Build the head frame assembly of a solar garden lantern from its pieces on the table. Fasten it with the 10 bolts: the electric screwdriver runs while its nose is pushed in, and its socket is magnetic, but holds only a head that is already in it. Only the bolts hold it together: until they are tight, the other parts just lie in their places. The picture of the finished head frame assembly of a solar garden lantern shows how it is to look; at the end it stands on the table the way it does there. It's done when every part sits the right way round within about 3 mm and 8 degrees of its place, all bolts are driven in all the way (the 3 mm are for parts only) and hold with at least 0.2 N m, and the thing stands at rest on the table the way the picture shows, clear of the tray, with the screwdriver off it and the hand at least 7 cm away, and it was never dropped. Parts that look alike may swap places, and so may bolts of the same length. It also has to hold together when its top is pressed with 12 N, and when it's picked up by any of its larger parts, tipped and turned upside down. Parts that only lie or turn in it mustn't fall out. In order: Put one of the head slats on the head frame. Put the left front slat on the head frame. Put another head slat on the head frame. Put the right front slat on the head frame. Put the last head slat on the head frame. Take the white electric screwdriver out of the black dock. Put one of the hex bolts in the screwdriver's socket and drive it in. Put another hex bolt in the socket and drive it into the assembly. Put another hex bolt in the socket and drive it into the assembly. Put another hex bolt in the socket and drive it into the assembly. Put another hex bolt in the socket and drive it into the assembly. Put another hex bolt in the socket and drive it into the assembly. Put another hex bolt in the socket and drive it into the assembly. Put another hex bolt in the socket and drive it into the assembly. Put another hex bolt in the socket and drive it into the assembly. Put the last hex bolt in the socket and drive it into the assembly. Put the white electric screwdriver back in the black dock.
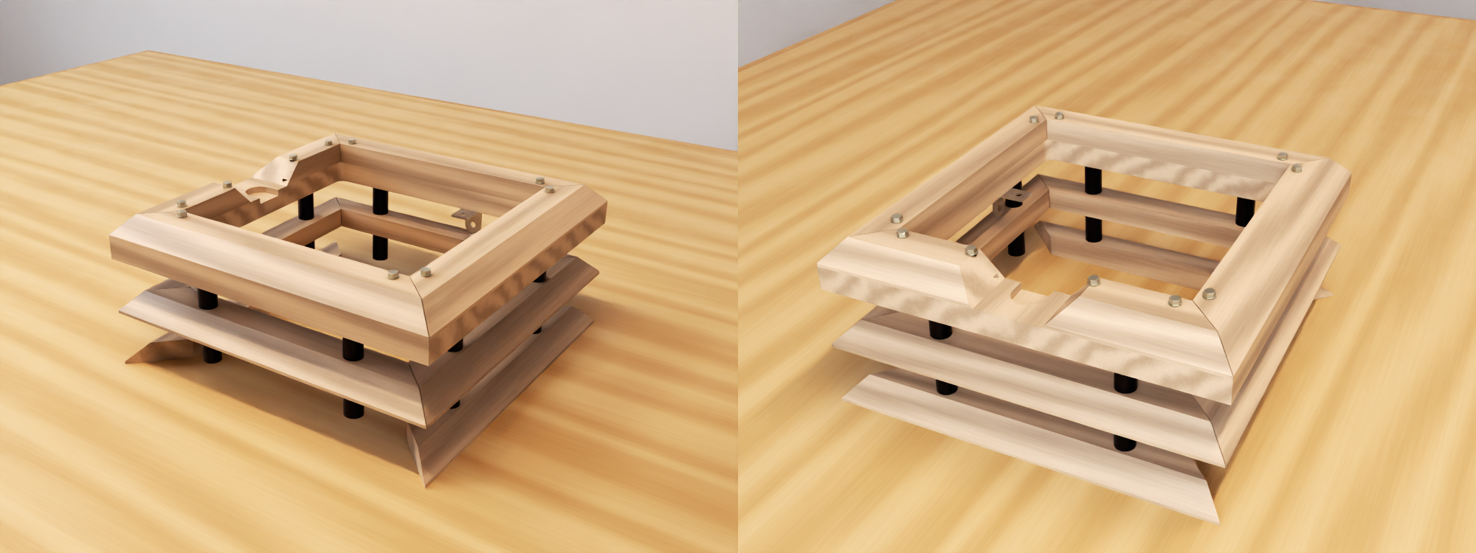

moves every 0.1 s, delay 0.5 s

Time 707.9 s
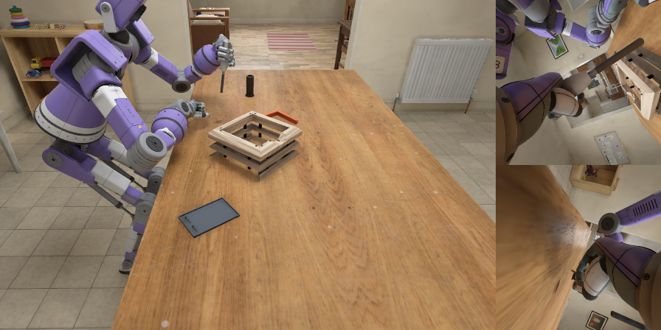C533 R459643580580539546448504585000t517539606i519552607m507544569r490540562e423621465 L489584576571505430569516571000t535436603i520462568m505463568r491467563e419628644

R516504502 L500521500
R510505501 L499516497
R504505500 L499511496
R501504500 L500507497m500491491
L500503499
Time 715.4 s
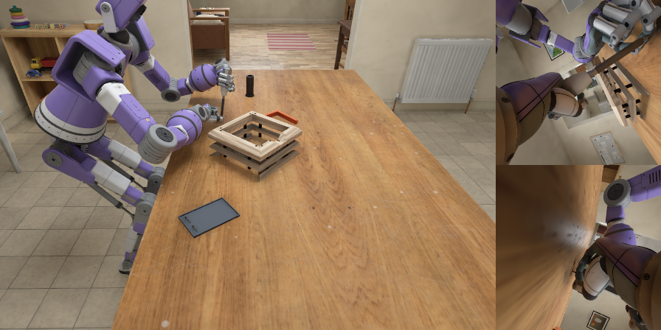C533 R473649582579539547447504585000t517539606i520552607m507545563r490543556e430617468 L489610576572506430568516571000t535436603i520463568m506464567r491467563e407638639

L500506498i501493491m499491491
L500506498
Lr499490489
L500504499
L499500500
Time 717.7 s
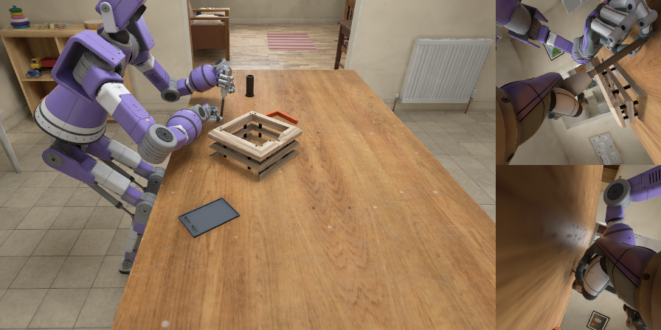C533 R473648582579539547447504585000t518540606i519552608m507545563r490543556e430617468 L489611575571507430568516571000t535436603i520462568m506463568r491467563e407638639

L500496500i501493490
hold
hold
hold
hold
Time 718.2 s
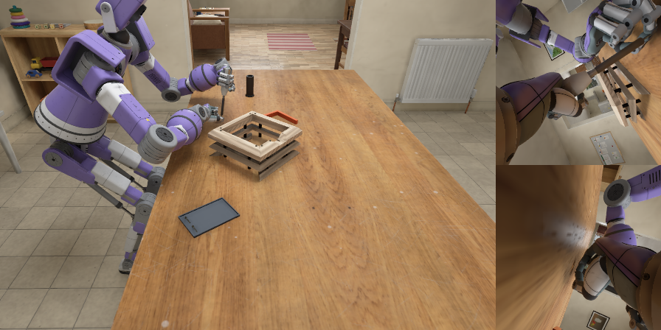C533 R473648582579539547447504585000t518539606i519552608m507545563r490543556e430616468 L489609576571505430568516571000t535436603i520462568m505463568r491467563e407637639

Lm500491491
hold
hold
hold
Li502493491
Lm501491490
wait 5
Li501493491m500491491
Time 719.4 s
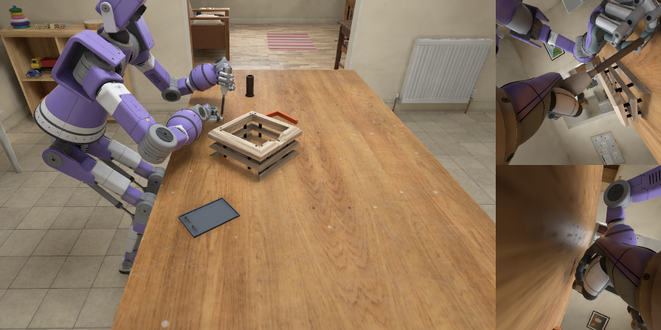C533 R473648582579539547447504585000t518539606i519552608m507545563r490543556e430617468 L489609576571505430568516571000t535436603i520463568m506464568r491467563e408637639

hold
hold
Lm499491491
Li500492491
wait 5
Lm500491491
Li501493490
hold
hold
L500499500
Li502493491
Lm501491491r498490490
hold
hold
Lr499490489
hold
hold
Ri500495497 Li501493490m500491490
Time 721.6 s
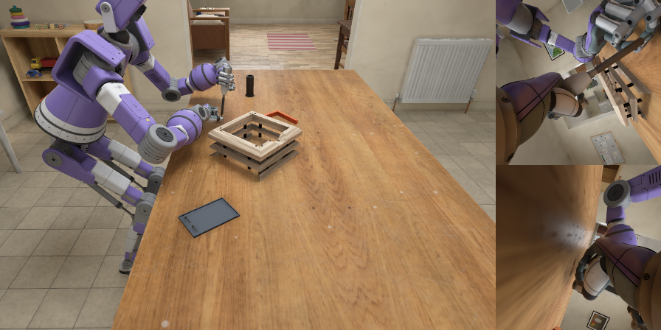C533 R473648582579539547447504585000t518539606i519552608m507545563r490543556e430616468 L489609576571505430568516571000t535436603i520462568m506463568r490467563e408637639

Rt500502499i500497498
Rt500501500i500499500 L500499500
R499500500t500499500i500501500 L500497501
R498500499t500498500i500502500 L501495501m499491490
R497499498t500497500i500503500 L501494501i500493491e502496505
R497498498t500497500i500503500 L501491501
R496497497t500496500i499506500m500499503r500499502 L500487501r500490489
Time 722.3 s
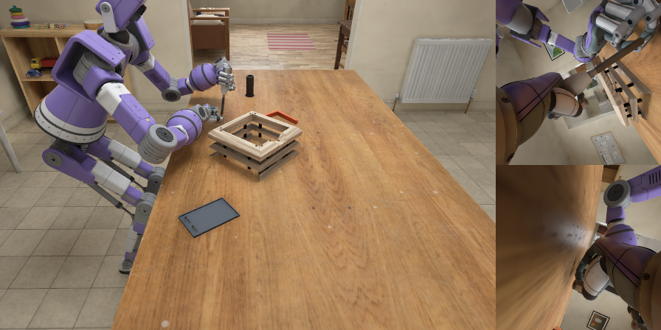C533 R473649582579539547447504585000t517539606i519552608m507545563r490543556e430617468 L489609576571505430568516571000t535436603i520463568m506463568r490467563e408637639

R495494496t500498500m500500506r500499505 L501482501
R493490494499500500500m500500506r500497506 L503478499501498500500
R493485491499501501500m499500506r500498506 L506473496501496500500
R494480486498503503500m499499505r500499505 L510469491501493500500i501493490
R496478481497505506500 L514466485502490499500m501491491
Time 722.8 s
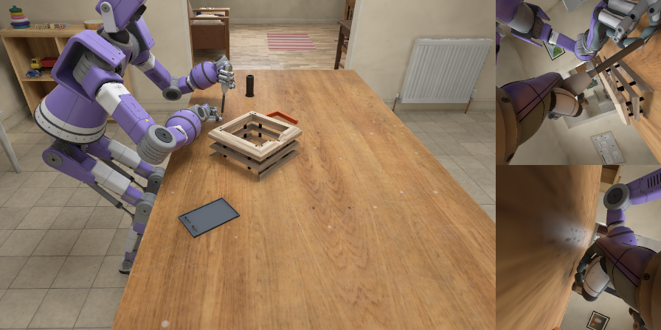C533 R471648581579539547447504585000t517536606i519555608m507545563r490543556e429617467 L489605576572505430568516571000t535436603i520462568m505463568r490467563e409635640

R500475477496508509500m500500502 L518463481503488498500
R506472472494510512500m500500502 L520461478503487498500
R511471469494511514500r500500501 L521463476503486499500
R513470467494512515500 L521465474504485499500
R512470466494512515500 L522466472504484499500
